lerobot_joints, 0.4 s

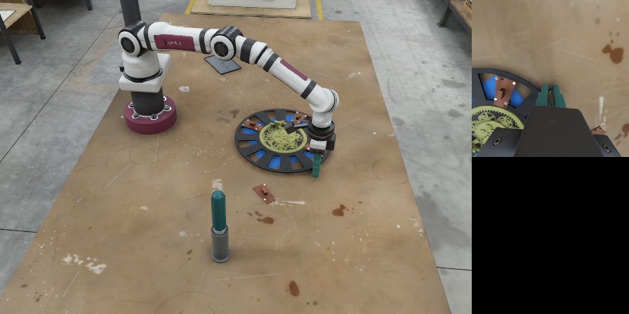R joints 21 74 41 -19 72 -30, 542 -207 773, 7 -1 -100, -20 -98 0, 10. Camera 385 -996 1563, -7 72 -69, 100 10 0
{"j1.pos": 21.2, "j2.pos": 73.6, "j3.pos": 41.1, "j4.pos": -19.2, "j5.pos": 72.1, "j6.pos": -30.3, "grip.pos": 13}

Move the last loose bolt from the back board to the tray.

{"j1.pos": 21.2, "j2.pos": 73.6, "j3.pos": 41.1, "j4.pos": -19.2, "j5.pos": 72.1, "j6.pos": -30.3, "grip.pos": 4}
